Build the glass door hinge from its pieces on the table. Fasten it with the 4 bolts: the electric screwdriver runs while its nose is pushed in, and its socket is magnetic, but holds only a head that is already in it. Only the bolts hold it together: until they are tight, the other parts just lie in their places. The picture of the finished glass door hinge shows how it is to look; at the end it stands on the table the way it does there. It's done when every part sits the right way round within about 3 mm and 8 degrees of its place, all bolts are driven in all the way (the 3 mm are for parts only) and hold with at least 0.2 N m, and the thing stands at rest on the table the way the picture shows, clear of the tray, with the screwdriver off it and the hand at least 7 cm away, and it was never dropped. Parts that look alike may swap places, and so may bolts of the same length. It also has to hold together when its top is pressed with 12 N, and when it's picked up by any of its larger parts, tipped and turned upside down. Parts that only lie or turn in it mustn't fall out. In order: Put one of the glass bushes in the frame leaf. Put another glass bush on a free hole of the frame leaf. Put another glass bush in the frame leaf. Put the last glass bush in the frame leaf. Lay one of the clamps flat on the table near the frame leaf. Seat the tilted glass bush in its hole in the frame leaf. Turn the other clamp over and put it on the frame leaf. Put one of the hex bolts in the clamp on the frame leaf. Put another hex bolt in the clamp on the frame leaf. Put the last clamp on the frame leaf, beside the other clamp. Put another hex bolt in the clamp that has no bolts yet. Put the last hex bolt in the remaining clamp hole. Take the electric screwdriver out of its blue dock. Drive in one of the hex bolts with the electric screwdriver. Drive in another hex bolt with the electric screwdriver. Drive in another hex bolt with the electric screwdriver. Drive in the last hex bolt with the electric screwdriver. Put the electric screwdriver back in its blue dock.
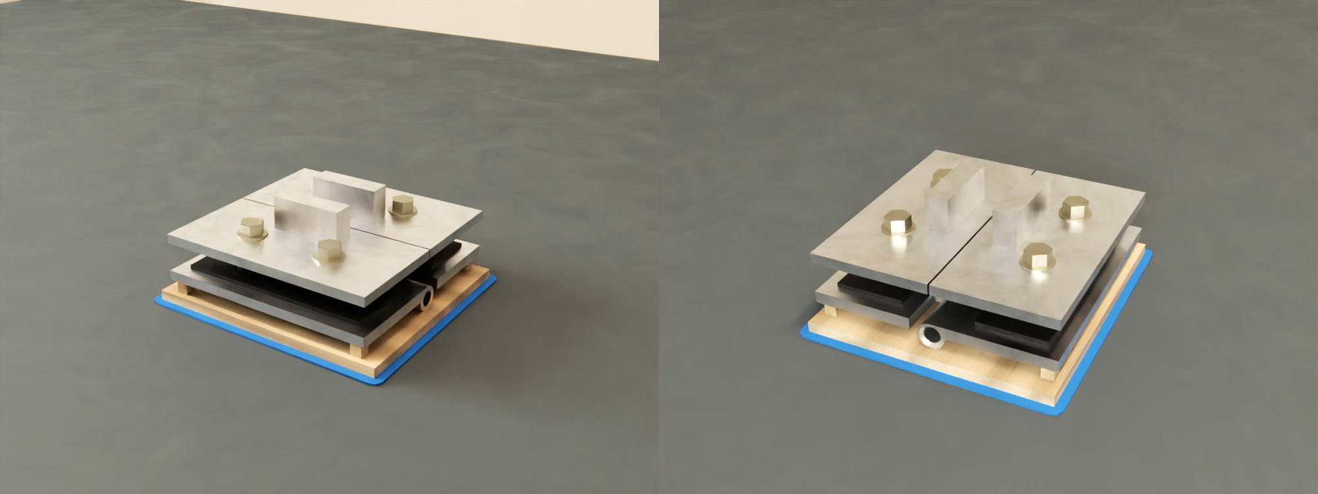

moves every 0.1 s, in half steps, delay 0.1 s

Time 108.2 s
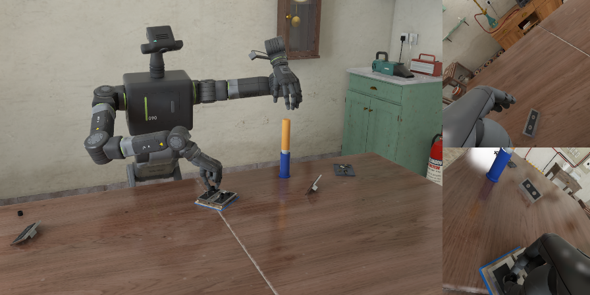C519 R491659596505600502600495499003t516534624i516560625m506545563r490543556l478542551e390623609 L557590631499600500466500594096t515512623i521394624m504394625r487393622l472396602e566588715

R499506502500500504500
R499508502500500504500
R499506502500500504500
Rt501507498i501494498
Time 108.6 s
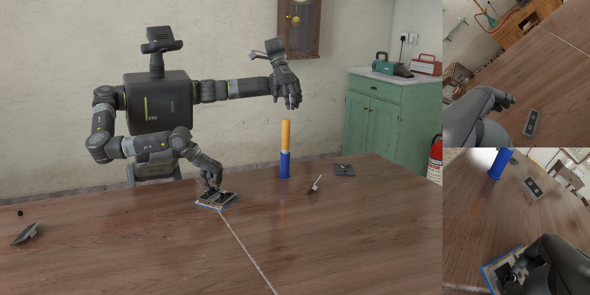C519 R492660596502600502600498499003t516534624i516560625m506545563r490543556l478542551e392623609 L557590631499600500466500594096t515512623i521394624m504394625r487393622l472396602e566588715

Rt500501500i500499500
Rt500499500i500501500
Rt500499500i500502500
Rt500498500i500502500
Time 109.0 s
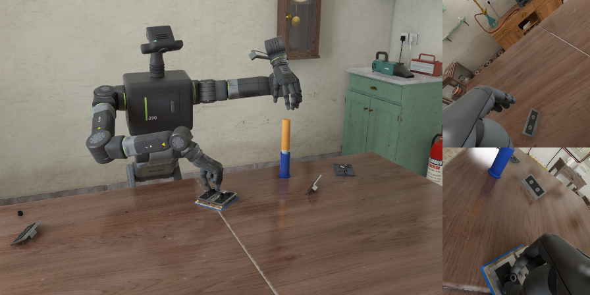C519 R492660596501600502600499499005t516532625i516561626m506545563r490543556l478542551e392623609 L557590631499600500466500594096t515512623i521394624m504394625r487393622l472396602e566588715

Rt500498500i499503500
Rt500494500i499506500m500499503r500498502l500499502
Rt500493500i499507500m500500504r500499504l500499503
Rt499493500i499507500m500497506r500498507l501498506
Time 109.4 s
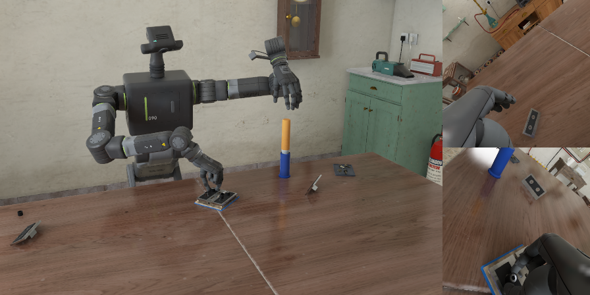C519 R492660596501600502600499499008t516531624i516562625m506545563r490543556l478542551e392623609 L557590631499600500466500594096t515512623i521394624m504394625r487393622l472396602e566588715

Ri499506501m500499506l500499504
Rt499500500i499506501m500500504r500500504l500500503
R499492502t500502500i499501500m500501504r500500502l500500502
R497480501i500497500r500500502
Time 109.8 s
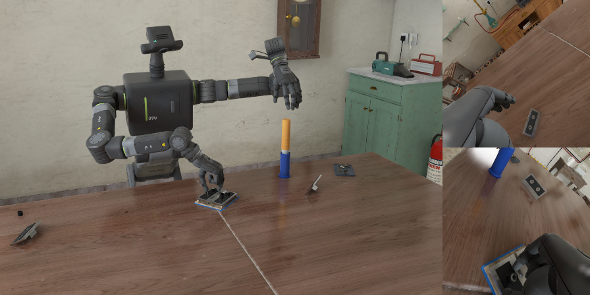C519 R491661596501600502600499499017t515524624i515570626m507543570r490541563l478540557e392623609 L557590631499600500466500594096t515512623i521394624m504394625r487393622l472396602e566588715

R491468499500500500500t500502500
R479456497t500498500i501500500m500500502r500500502l501500501
R461442495t500498500i500501500r500499501
R442438491r500499501
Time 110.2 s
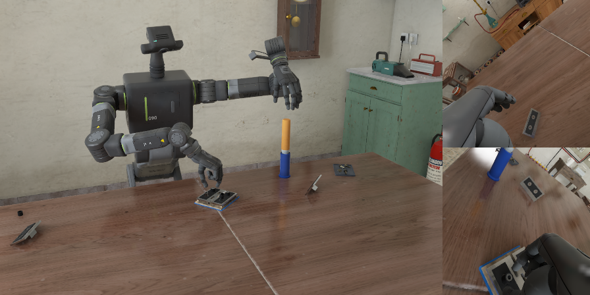C519 R490655596501600502600499499014t515526624i515568626m507543573r490541565l478540558e390621608 L557590631499600500466500594096t515512623i521394624m504394625r487393622l472396602e566588715

R422448486l500499501e434476489
R407460484
R400470484
R397482485
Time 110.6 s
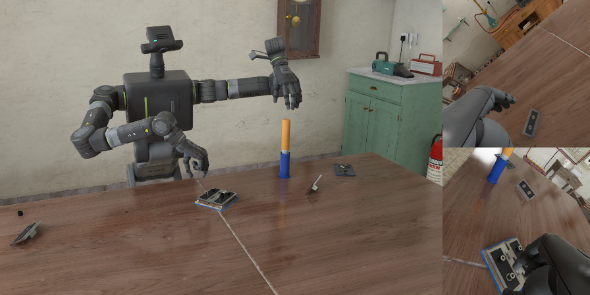C519 R476645593501600501600499499017t515525624i515569626m507543574r490540566l479539559e377616606 L557590631499600500466500594096t515512623i521394624m504394625r487393622l472396602e565588715

R396492482
R394496478
R391500479
R391500479
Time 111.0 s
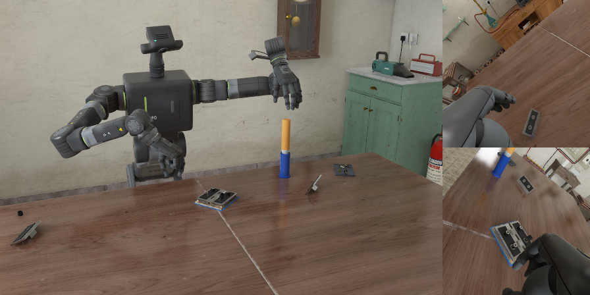C519 R452643588501600501600499499017t515525624i515569626m507543574r490540566l479539560e354617609 L557590631499600500466500594096t515512623i521394624m504394625r487393622l472396602e566588715

R390500478e414490530
R390498478
R391498479
R392498482
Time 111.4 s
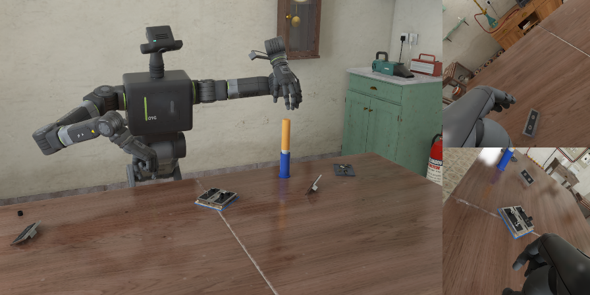C519 R432643584501600501600499499017t515525624i515569626m507543574r490540566l479539560e341615614 L557590631499600500466500594096t515512623i521394624m504394625r487393622l472396602e566588715

R392500482
R392502482
R392500477
R392496474
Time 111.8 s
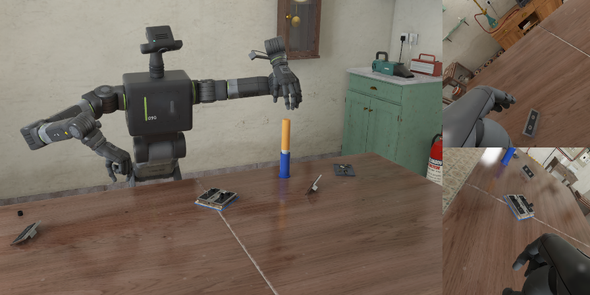C519 R410643580501600501600499499017t515525624i515569626m507543574r490540566l479539560e327614623 L557590631499600500466500594096t515512623i521394624m504394625r487393622l472396602e566588715

R392496477
R390496481e458476538
R393496484
R394496485
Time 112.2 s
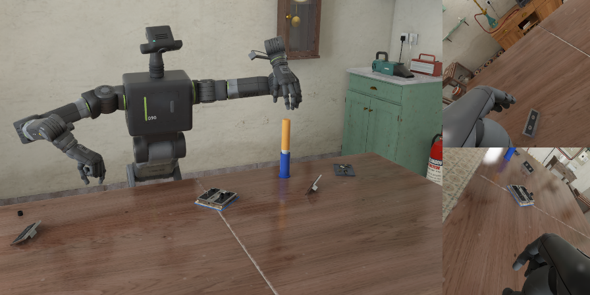C519 R388643575502600502600498499017t515525624i515569626m507543574r490540566l479539560e317610632 L557590631499600500466500594096t515512623i521394624m504394625r487393622l472396602e566588715

R395498484
R395498481
R397498478
R400500480
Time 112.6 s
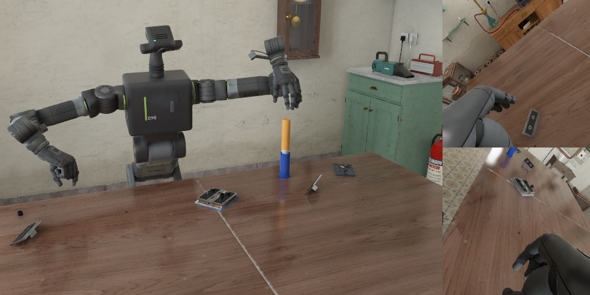C519 R366643571502600501600498499017t515525624i515569626m507543574r490540566l479539560e312607638 L557590631499600500466500594096t515512623i521394624m504394625r487393622l472396602e566588715

R402506481
R407510484
R415516486
R420522489
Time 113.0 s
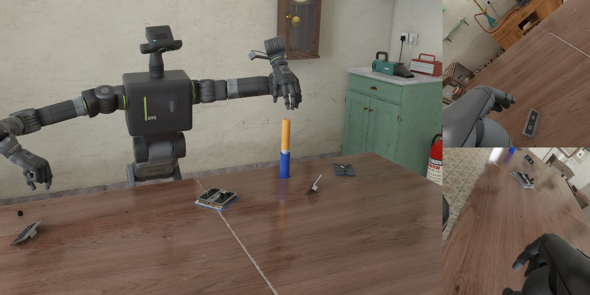C519 R344644567502600501600498499017t515525624i515569626m507543574r490540566l479539560e311606639 L557590631499600500466500594096t515512623i521394624m504394625r487393622l472396602e566588715

R430524493e504498493
R445520495
R464512497
R482508499
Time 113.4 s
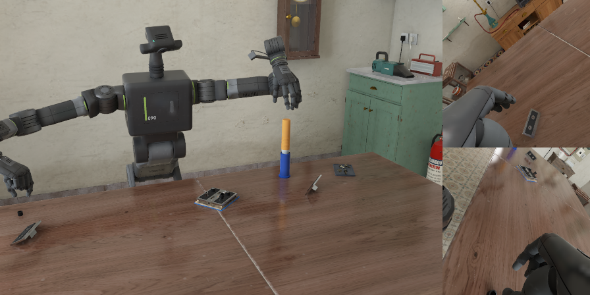C519 R331649565502600502600498499017t515525624i515569626m507543574r490540566l479539560e312606637 L557590631499600500466500594096t515512623i521394624m504394625r487393622l472396602e566588715

R493502500
hold
hold
hold
hold
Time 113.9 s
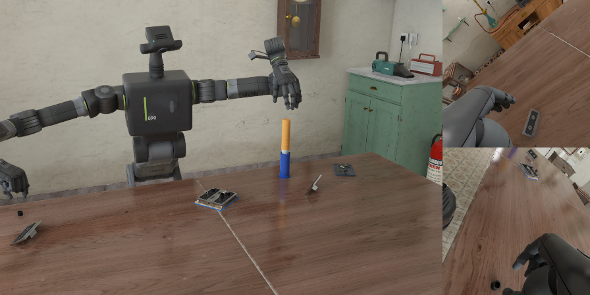C519 R329650564501600502600499499017t515525624i515569626m507543574r490540566l479539560e312606637 L557590631499600500466500594096t515512623i521394624m504394625r487393622l472396602e566588715

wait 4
R499500502
R499506502
R500518500
R500530500
R500536500
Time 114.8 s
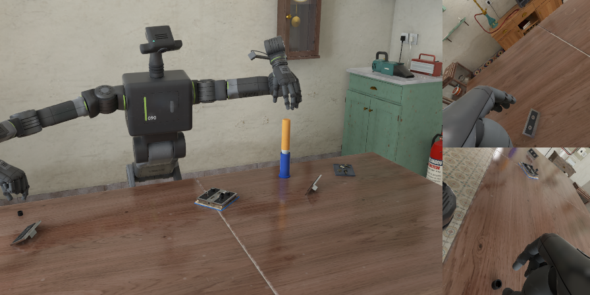C519 R328653564501600502600499499017t515525624i515569626m507543574r490540566l479539560e313608637 L557590631499600500466500594096t515512623i521394624m504394625r487393622l472396602e566588715

R501534503
R500530504
R498526503
R499522502
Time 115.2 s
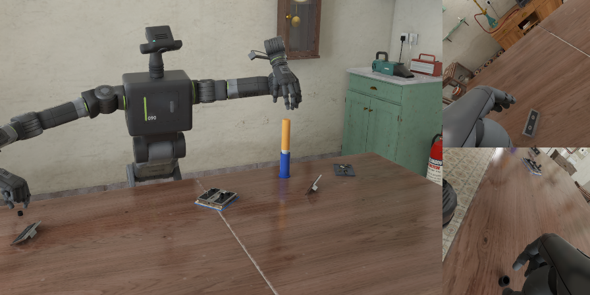C519 R328661564501600502600499499017t515525624i515569626m507543574r490540566l479539560e313610637 L557590631499600500466500594096t515512623i521394624m504394625r487393622l472396602e565588715

R500516500
R502512501
R502506501
R501502503
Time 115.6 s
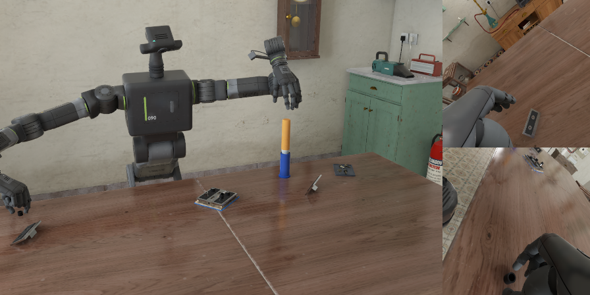C519 R328664564501600502600499499017t515525624i515569626m507543574r490540566l479539560e313611636 L557590631499600500466500594096t515512623i521394624m504394625r487393622l472396602e566588715

R499498502
Rt500504500i500495500
Rt500505500i500494500
Rt500505500i500494500
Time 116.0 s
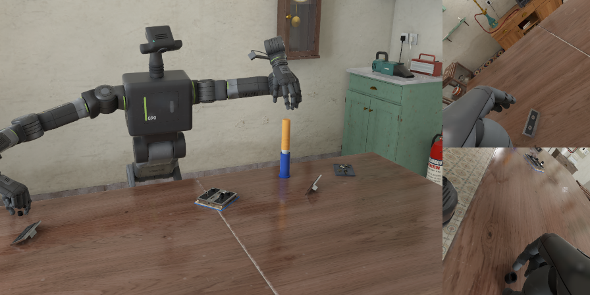C519 R328665564501600502600499499014t515526624i515567626m507543574r490540566l479539560e314611636 L557590631499600500466500594096t515512623i521394624m504394625r487393622l472396602e566588715

Rt500505500i501493500
Rt500504500i501494500
Rt500504500i501493500
Rt500501500i500498500
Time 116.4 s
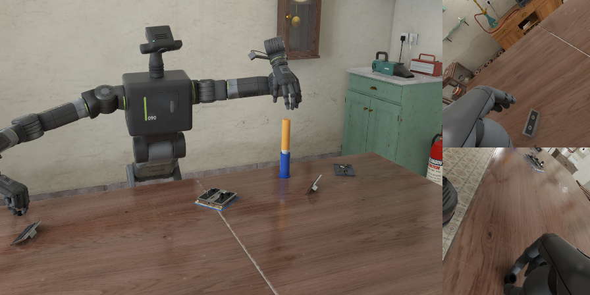C519 R328665564501600502600499499005t515531625i516560626m507543574r490540566l479539560e314611636 L557590631499600500466500594096t515512623i521394624m504394625r487393622l472396602e566588715

Rt500505499i500494498m500500499
Rt501509497i502490496m500500497r500500497l500500498
Rt501512496i502488495l501500497
Ri502489496m500500497r500500497
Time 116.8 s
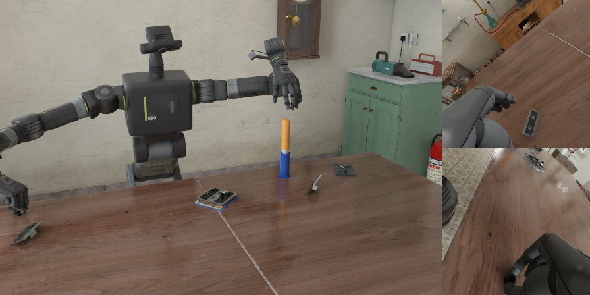C519 R328665564501600502600499499004t515532625i516558626m507543573r490540565l479539559e314611636 L557590631499600500466500594096t515512623i521394624m504394625r487393622l472396602e566588715

Rt501513496i502488496m500500497r500500497l501501497
Rm500500497r500500497
Rm500500497r500500497l500500498
Rm500500497r500500497l500500498
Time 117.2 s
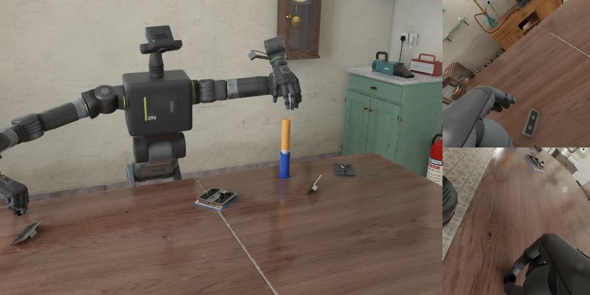C519 R328665564501600502600499499003t515533624i516558626m507543569r490540561l479540555e314611636 L557590631499600500466500594096t515512623i521394624m504394625r487393622l472396602e565588715

Rm500500497l500500498
Rm500500497r500501498l500501498
Rm500500497r500501498l500501498
Rm500501498
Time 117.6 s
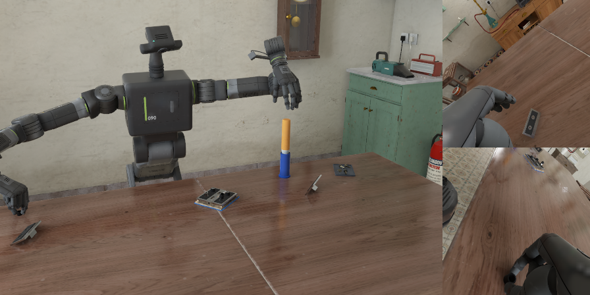C519 R328665564501600502600499499003t515533624i516558626m507544565r490540558l479540553e314611636 L557590631499600500466500594096t515512623i521394624m504394625r487393622l472396602e565588715

Rm500501498r500501499l500501499
Rm500501499
R500490500r499501499
R502482501t502512497r499501499
R510466503r499501499
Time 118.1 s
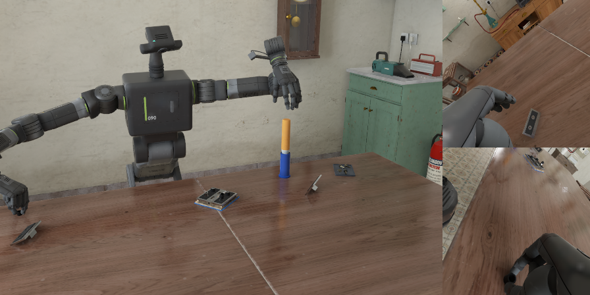C519 R328664564501600502600499499004t515533624i516558626m507545563r490541557l478541551e314611636 L557590631499600500466500594096t515512623i521394624m504394625r487393622l472396602e566588715

R519454504r500502499
R535442504
R552436506499500497500
R568436511
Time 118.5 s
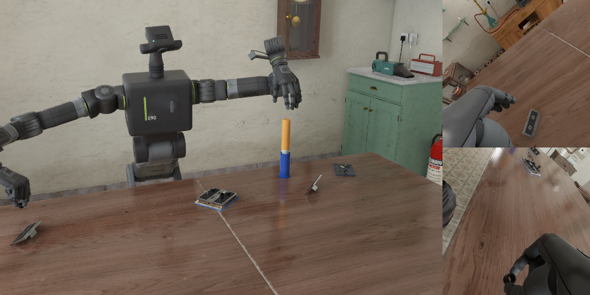C519 R333654564501600501600499499004t516533624i516558626m507545563r490543556l478541551e312608638 L557590631499600500466500594096t515512623i521394624m504394625r487393622l472396602e566588715

R578442514500500496500e491484507
R590456514500500496500
R597470514500500496500
R599480513500500496500
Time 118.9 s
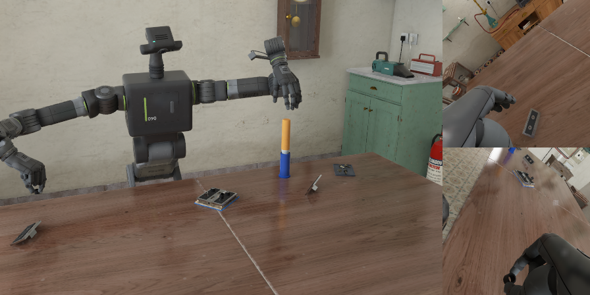C519 R348645566503600501600497499004t516533624i516558626m507545563r490543556l478541551e311606638 L557590631499600500466500594096t515512623i521394624m504394625r487393622l472396602e566588715

R601486514500500496500
R605492516499500495500
R608496518499500495500
R608498518499500495500
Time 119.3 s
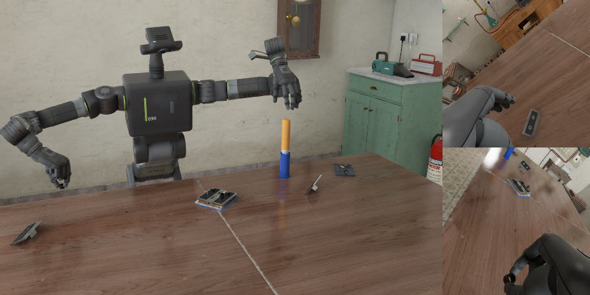C519 R369642569506600501600494499004t516533624i516558626m507545563r490543556l478541551e313608636 L557590631499600500466500594096t515512623i521394624m504394625r487393622l472396602e566588715

R605498516500500496500e528512473
R602498517500500496500
R598498519499500495500
R600504520499500495500
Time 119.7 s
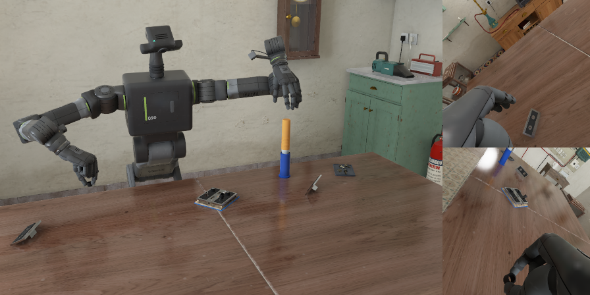C519 R391642572508600502600492499004t516533624i516558626m507545563r490543556l478541551e319611630 L557589631499600500466500594096t515512623i521394624m504394625r487393622l472396602e565587715

R602502517500500496500
R603498515500500496500
R605496516499500495500e550512463
R604494518499500495500
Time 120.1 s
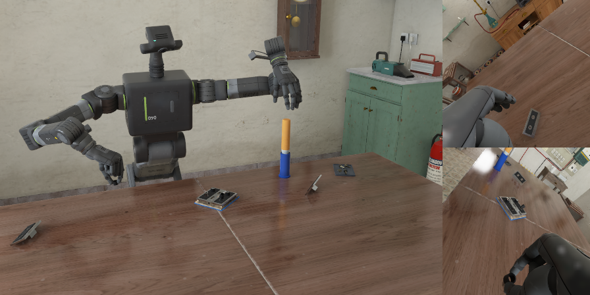C519 R412643576511599502599489499004t516533624i516558626m507545563r490543556l478541551e328615623 L557590631499600500466500594096t515512623i521394624m504394625r487393622l472396602e565588715

R604494521499500495500
R603498520500500496500
R602504517500500496500
R598504515499500495500e567510470
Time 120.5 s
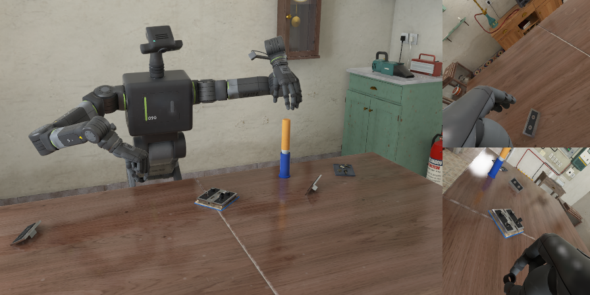C519 R434642579514599502599486499004t516533624i516558626m507545563r490543556l478541551e340618615 L557590631499600500466500594096t515512623i521394624m504394625r487393622l472396602e566588715

R597504514499502495500
R598502512499502495500
R598502512499500495500
R594510514
